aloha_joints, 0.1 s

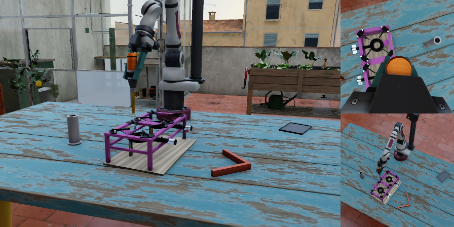R joints 0 9 110 -28 44 22, 433 -41 252, 40 -17 -90, -39 -92 0, 35. Camera 1343 339 364, -94 -25 -24, -26 97 1
[-0.004, 0.159, 1.923, -0.489, 0.769, 0.393, 0.43]

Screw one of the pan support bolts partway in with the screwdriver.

[-0.017, 0.151, 1.937, -0.497, 0.766, 0.414, 0.31]
